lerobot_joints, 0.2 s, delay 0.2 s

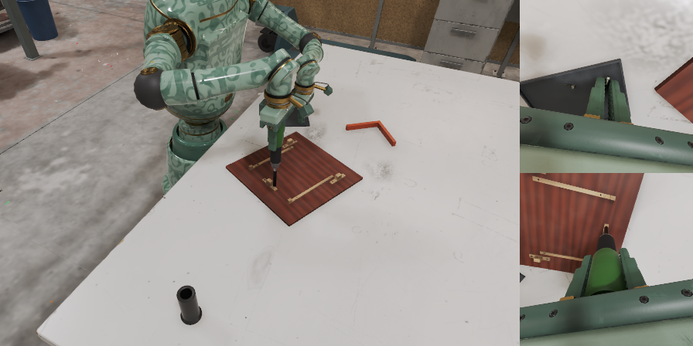R joints 115 63 -93 100 137 -118 79, 514 -352 190, -1 0 -100, -1 -100 0, 36. L joints 73 15 -74 101 106 -126 -56, 455 21 15, -1 0 -100, 2 -100 0, 7. Torso joints 216. Base. Camera 815 -1074 792, -32 66 -68, 90 44 0
{"right_j1.pos": 115.3, "right_j2.pos": 62.6, "right_j3.pos": -93.2, "right_j4.pos": 100.4, "right_j5.pos": 136.7, "right_j6.pos": -118.2, "right_j7.pos": 78.7, "right_grip.pos": 33, "left_j1.pos": 72.6, "left_j2.pos": 15.2, "left_j3.pos": -74.0, "left_j4.pos": 100.7, "left_j5.pos": 106.3, "left_j6.pos": -126.3, "left_j7.pos": -55.7, "left_grip.pos": 6, "t1.pos": 216.4, "forward.pos": 0.0, "left.pos": 0.0, "turn_left.pos": 0.0}

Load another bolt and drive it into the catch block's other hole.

{"right_j1.pos": 115.0, "right_j2.pos": 62.6, "right_j3.pos": -93.2, "right_j4.pos": 100.3, "right_j5.pos": 136.5, "right_j6.pos": -118.0, "right_j7.pos": 78.4, "right_grip.pos": 1, "left_j1.pos": 72.5, "left_j2.pos": 15.2, "left_j3.pos": -74.0, "left_j4.pos": 100.7, "left_j5.pos": 106.3, "left_j6.pos": -126.2, "left_j7.pos": -55.7, "left_grip.pos": 6, "t1.pos": 216.5, "forward.pos": 0.0, "left.pos": 0.1, "turn_left.pos": 0.0}
